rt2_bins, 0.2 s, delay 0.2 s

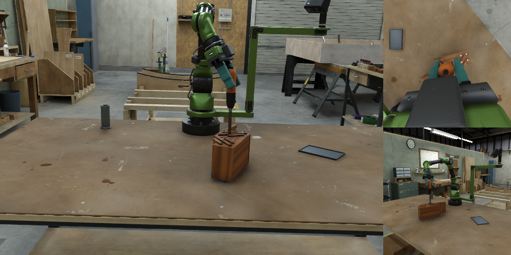R 475 88 290, 27 47 -84, 89 -46 2, 34. Camera 1688 -30 473, -97 -1 -26, -1 100 3

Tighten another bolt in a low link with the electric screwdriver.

0 128 128 128 128 128 128 255
